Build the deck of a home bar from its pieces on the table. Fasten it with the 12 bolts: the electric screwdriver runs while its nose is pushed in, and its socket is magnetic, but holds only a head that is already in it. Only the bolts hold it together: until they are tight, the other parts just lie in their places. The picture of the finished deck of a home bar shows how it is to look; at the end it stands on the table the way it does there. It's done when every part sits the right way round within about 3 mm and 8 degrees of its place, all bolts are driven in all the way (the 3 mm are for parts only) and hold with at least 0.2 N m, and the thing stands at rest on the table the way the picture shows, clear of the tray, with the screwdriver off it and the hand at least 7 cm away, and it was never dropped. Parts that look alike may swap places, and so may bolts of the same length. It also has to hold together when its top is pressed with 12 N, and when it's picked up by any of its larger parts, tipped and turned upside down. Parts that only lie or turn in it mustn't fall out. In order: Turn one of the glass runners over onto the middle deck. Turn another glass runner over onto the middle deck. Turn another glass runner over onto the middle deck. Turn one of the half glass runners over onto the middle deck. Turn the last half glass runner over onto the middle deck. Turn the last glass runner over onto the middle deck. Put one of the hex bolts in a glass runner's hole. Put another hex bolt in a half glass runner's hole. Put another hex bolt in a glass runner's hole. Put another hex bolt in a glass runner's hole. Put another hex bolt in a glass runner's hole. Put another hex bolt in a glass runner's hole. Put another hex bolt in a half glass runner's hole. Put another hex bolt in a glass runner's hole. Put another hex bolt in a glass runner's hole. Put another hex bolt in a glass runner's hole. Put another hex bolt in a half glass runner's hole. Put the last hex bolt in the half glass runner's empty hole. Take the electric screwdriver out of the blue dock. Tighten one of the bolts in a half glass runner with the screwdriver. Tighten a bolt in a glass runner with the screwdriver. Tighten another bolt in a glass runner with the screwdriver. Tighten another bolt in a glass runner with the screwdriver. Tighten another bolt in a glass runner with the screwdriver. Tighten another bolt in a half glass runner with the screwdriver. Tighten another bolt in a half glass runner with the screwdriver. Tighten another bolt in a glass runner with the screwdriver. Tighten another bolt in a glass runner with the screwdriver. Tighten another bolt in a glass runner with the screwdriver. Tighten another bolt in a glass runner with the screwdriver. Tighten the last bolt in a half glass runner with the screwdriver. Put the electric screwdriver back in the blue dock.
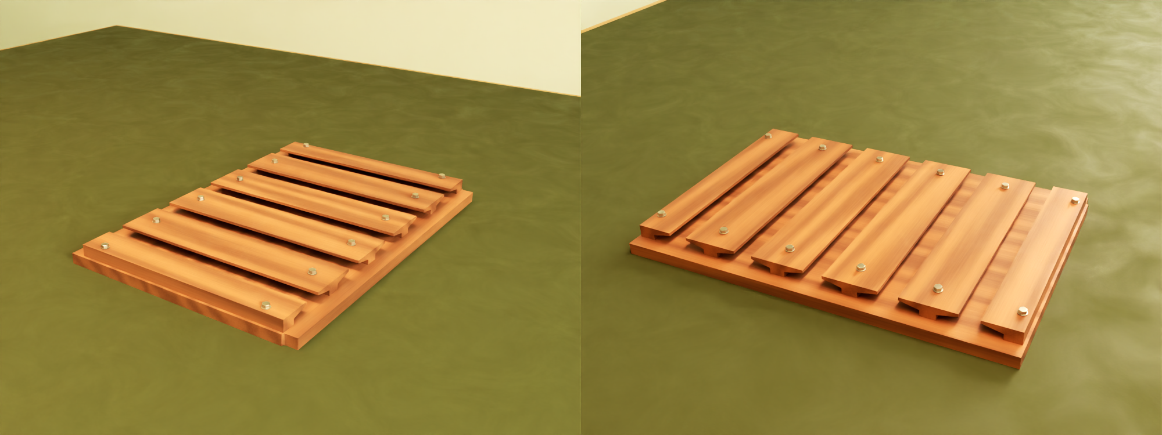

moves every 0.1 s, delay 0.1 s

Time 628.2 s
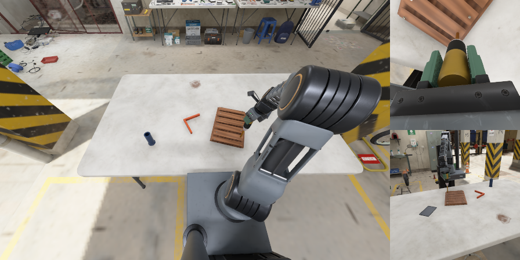C557 R574645356488597520587501550038e553543286

hold
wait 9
R500503500
hold
hold
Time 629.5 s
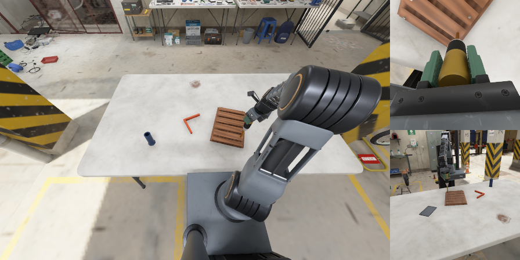C557 R574645356488597520587501550038e553543286

R501502501
hold
hold
R500502501
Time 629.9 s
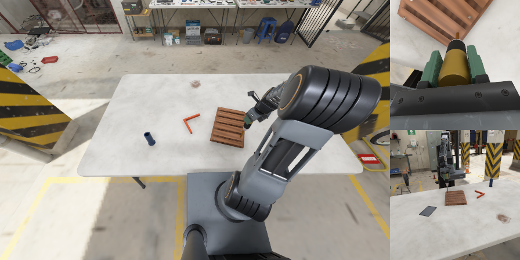C557 R574645356487597520587501550038e553543286

hold
hold
R500500501
R500498500
R501497500
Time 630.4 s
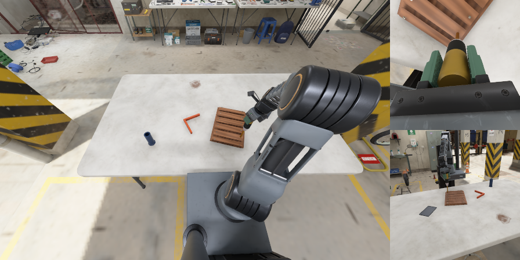C557 R574645356488597519587501550038e553543286

R501497500
R500495501
R500494500
R500494500
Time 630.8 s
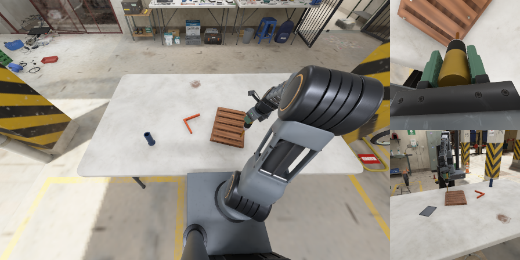C557 R574644355488597520587500550038e552542285

R501494500
hold
R500497500
hold
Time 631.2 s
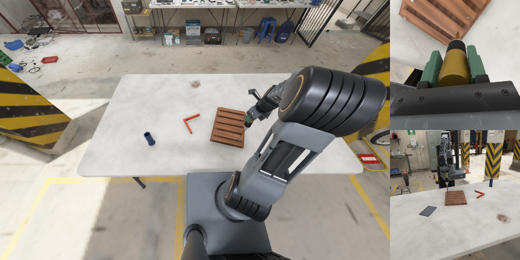C557 R574642356488597520587500550038e552542284

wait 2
R501499498
R503498493
R503498491
hold
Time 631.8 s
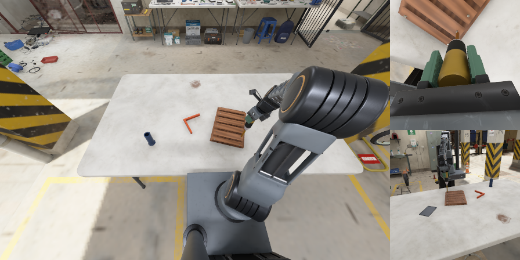C557 R575642354488597520587500550038e552542283

hold
R501499500
hold
hold
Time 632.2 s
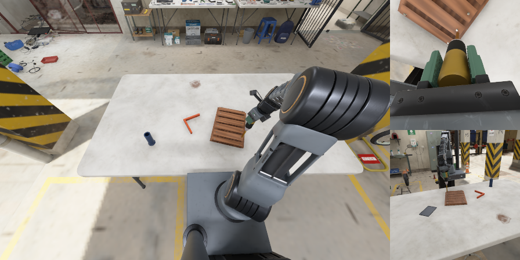C557 R575642353488597520587500550038e552541282

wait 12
R499499501
R498500503
R497502504
R497503504
R497502503
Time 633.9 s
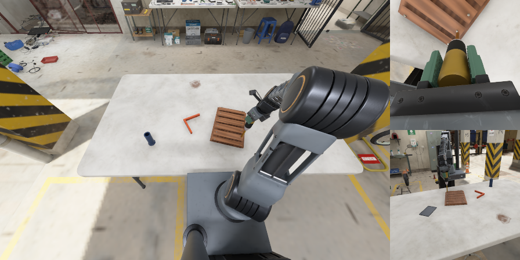C557 R574642354488597520587500550038e552542283

R498502502
hold
hold
hold
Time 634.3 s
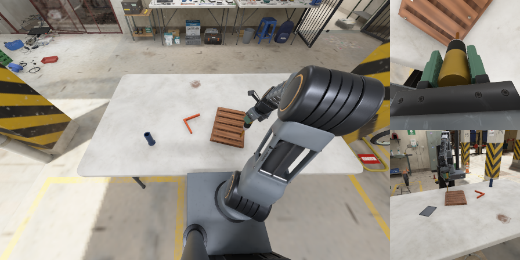C557 R573644355488597520587500550038e552542285

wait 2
R500499500
R500500500
R500502500
hold
R501500500
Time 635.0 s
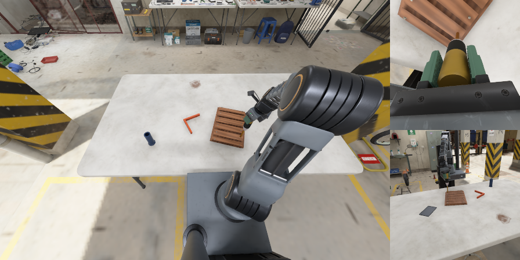C557 R573644355488597520587500550038e552542285

hold
hold
R500500500
hold
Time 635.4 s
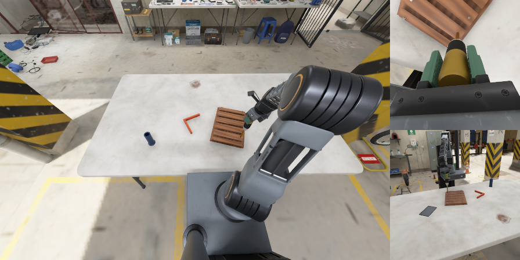C557 R574645355488597520587500550038e553542285

R500501500
R500502500
hold
R500502500
hold
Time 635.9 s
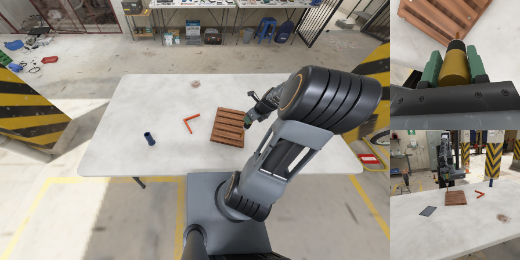C557 R574645356488597520587500550038e553543286

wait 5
R500502500
R500504500
hold
R499504499
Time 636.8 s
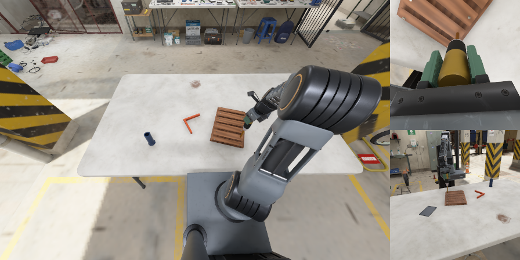C557 R574645356488597520587500550038e553543286

hold
hold
hold
hold
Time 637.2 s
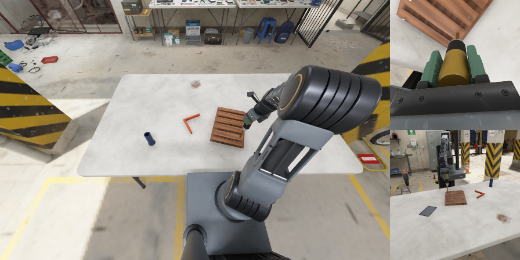C557 R573646355488597521587500550038e553543286

hold
R500503500
hold
hold
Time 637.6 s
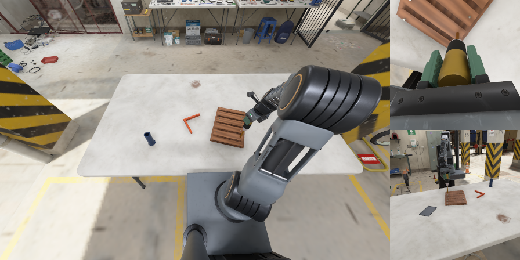C557 R573646355488597521586500550038e553543286

hold
hold
hold
hold
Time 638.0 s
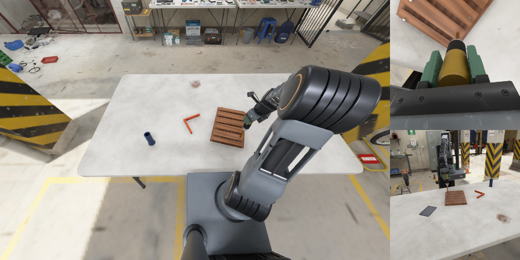C557 R574646355488597521586500550038e553543286

hold
hold
hold
hold
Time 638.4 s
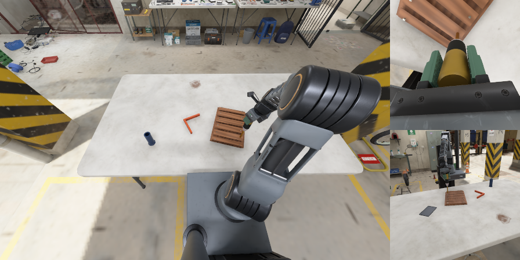C557 R574646355488597521586500550038e553543286

hold
R500503500
hold
hold
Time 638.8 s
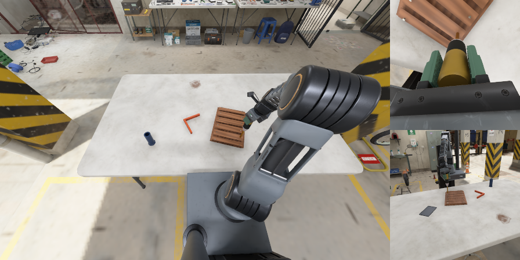C557 R574646356488597521586500550038e553543286

hold
R500503500
hold
hold
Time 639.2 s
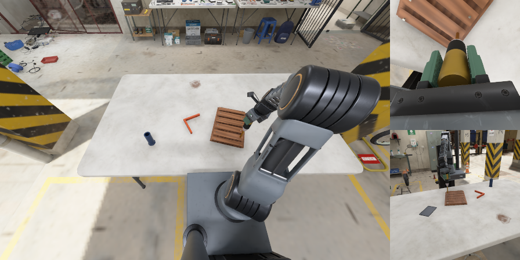C557 R574646356488597521586500550038e553543286

hold
hold
hold
R500503500
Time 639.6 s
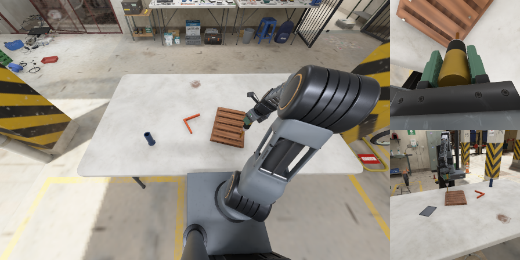C557 R574646356488597521586500550038e553543286

hold
R499503500
R499503499
hold
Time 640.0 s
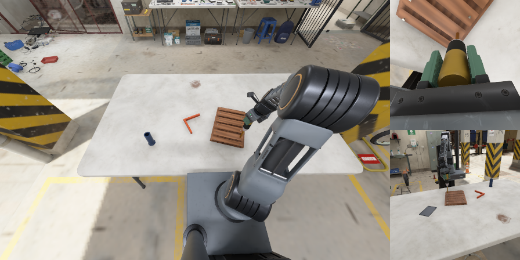C557 R574647356488597521587500550038e553543287

hold
R500503500
hold
R500503500
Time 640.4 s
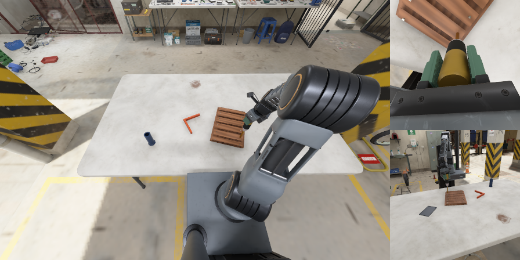C557 R573647355488597521586500550038e553543286

hold
hold
hold
R500503500
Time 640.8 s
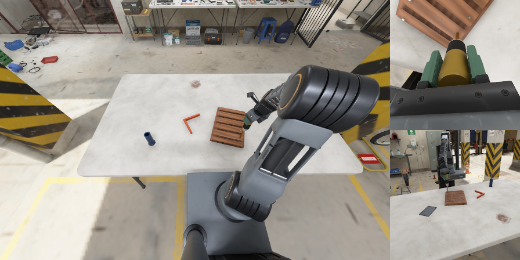C557 R574647356488597521587500550038e553543287

hold
hold
hold
hold
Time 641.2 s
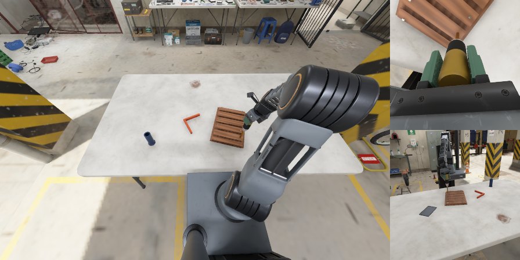C557 R574647356488597521586500550038e553543287

R500503499
hold
hold
R500502500
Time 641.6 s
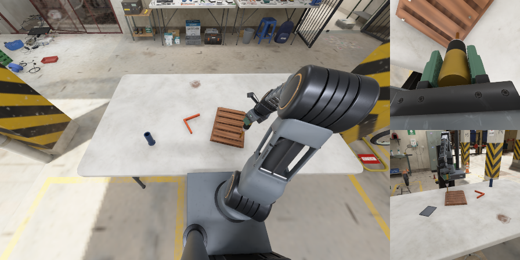C557 R574647355488597521587500550038e553543287

hold
R500503500
hold
hold
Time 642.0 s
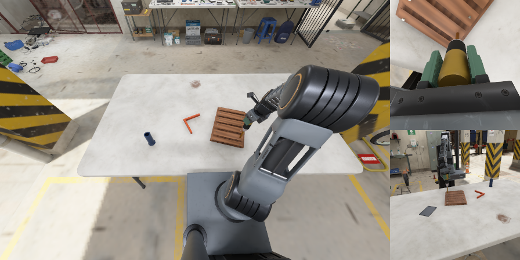C557 R574647355488597521587500550038e553543287

hold
hold
hold
R500503499
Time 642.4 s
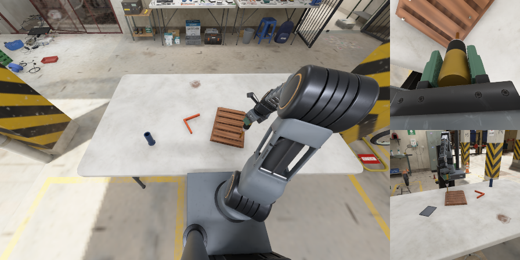C557 R574647356488597520586500551038e553543287

hold
hold
hold
hold
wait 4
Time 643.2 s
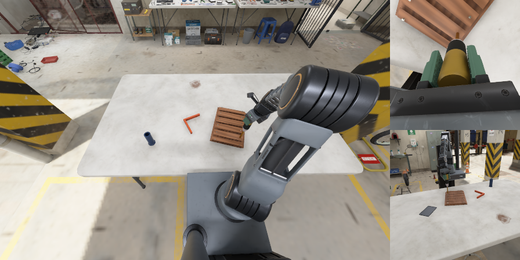C557 R574647355488597521586500550038e553543287

hold
R500502500
R500500500
R504499502499500502500
R514500507496500507500
R524502513493500513500
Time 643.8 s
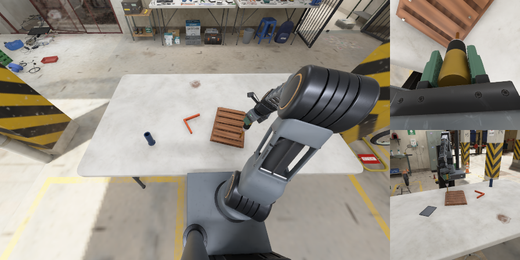C557 R574647356487597520586501550038e554543287

R528504516491500515500
R527505516491500515500
R526507515492501514500
R523506512493501513500
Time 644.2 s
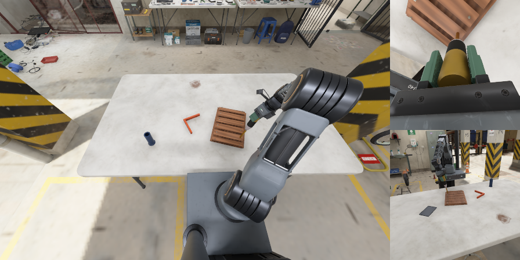C557 R584648361465593507583527548038e565552298

R515501507497500508500
R506496501
R502493495500500500500
R503495494
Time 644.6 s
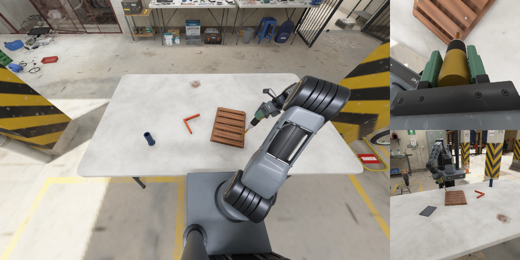C557 R590649365454589501579541546038e572560304

R503497496
hold
hold
hold
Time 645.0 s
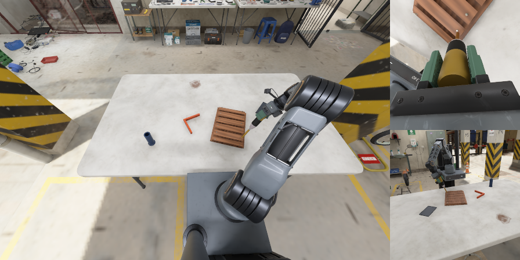C557 R591648363454589501579541546038e573559303

hold
hold
hold
hold
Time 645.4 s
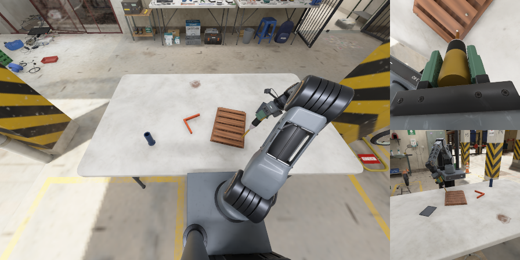C557 R591648363454589501579541546038e573559303

hold
hold
hold
hold
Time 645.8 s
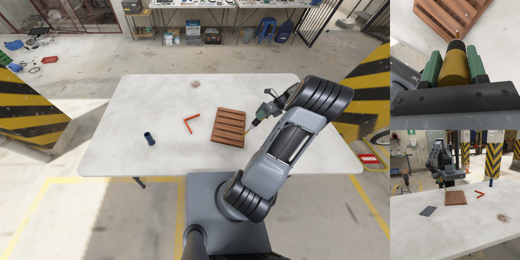C557 R591648363454589501579541546038e573559303

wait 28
R498493501501500498500
R493484503503500494500
R487478505506500489500
R483481506508500486500
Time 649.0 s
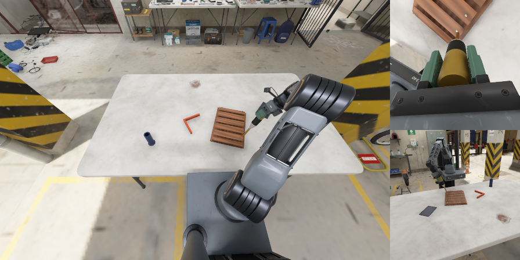C557 R590645364457590503581537546038e570557302

R481488506509500484500
R480494506510500484500
R482500505508500486500
R487506503505500491500
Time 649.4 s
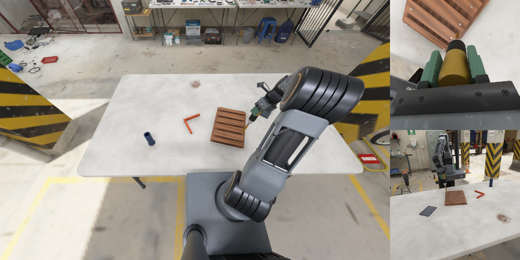C557 R583641366479596516586511550038e559548294

R493508501503500495500
hold
hold
hold
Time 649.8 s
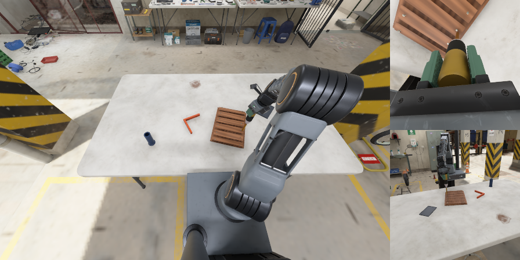C557 R579643367488597521587500550038e556546293

hold
R500499500
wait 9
R499499501
R498499502
R497500503
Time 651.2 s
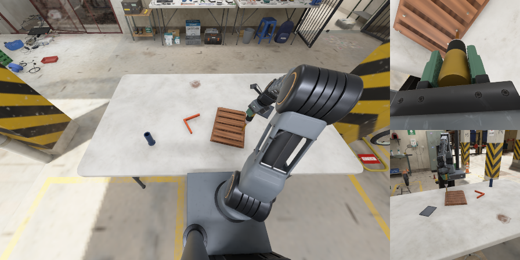C557 R579643367488597521587500550038e556547293

R497500503
R497500503
R498499503
R499499502
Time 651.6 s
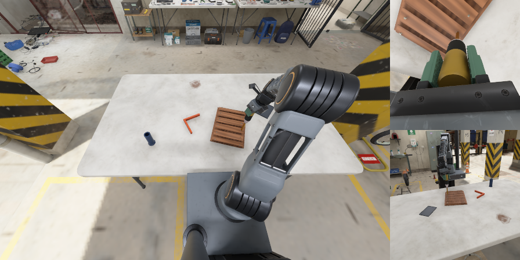C557 R577644369488597521587500550038e556547294

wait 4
R500499499
R500500499
R500502500
R501501500
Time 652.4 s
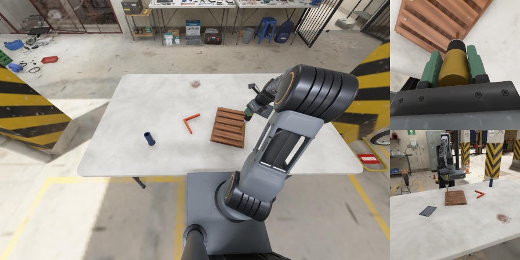C557 R577644369488597521587500550038e556547294

hold
hold
R501501500
hold
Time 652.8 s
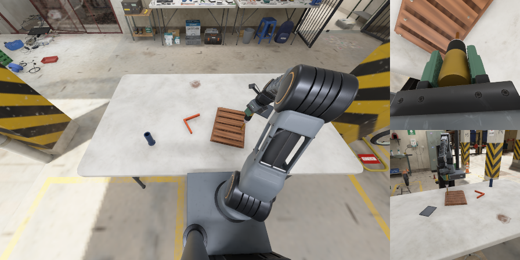C557 R578644369487597521587500550038e556547295

R501502500
R501503499
R500503500
R500503500
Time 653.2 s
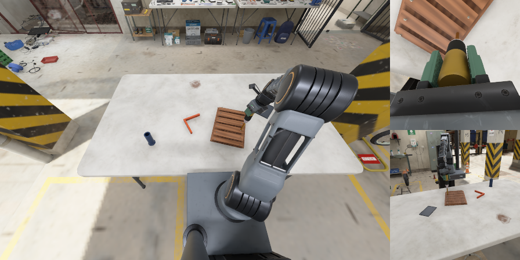C557 R578645369487597521587501550038e557548295

hold
hold
hold
hold
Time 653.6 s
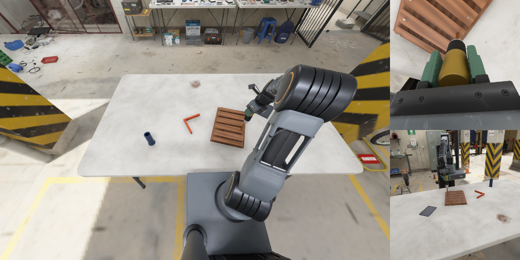C557 R578645369487597521587500550038e557548295

hold
hold
hold
R500502500
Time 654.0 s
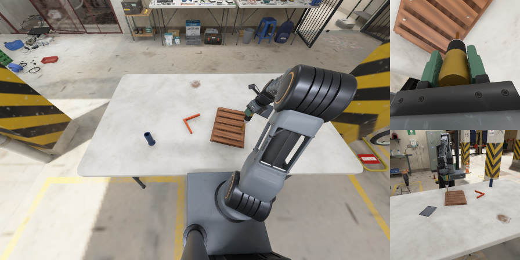C557 R578645369487597521587500550038e557548295

R500504500
hold
R499504500
hold
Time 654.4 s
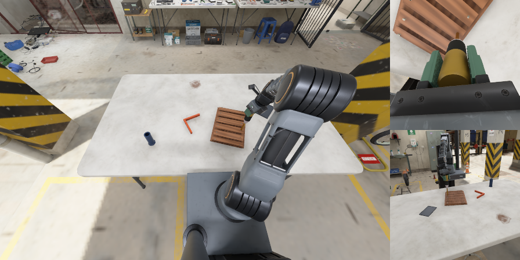C557 R578646369487597521587500550038e557548296

R500503500
hold
hold
R500503500
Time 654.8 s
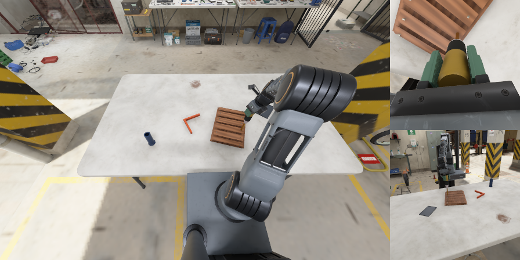C557 R578646369487597521586500550038e557548296

hold
hold
R500503500
hold
